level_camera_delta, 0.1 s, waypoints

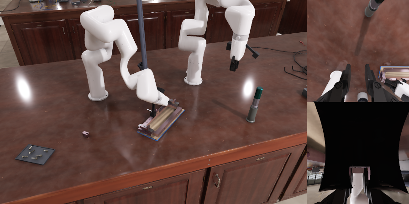R 61 779 1112, 42 64 65, -84 0 54, 21. L 431 569 1142, 0 100 0, -55 0 -84, 30. Camera 839, 0 58 82, 100 0 0

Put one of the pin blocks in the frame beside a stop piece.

R499504500499500500479 L500500500
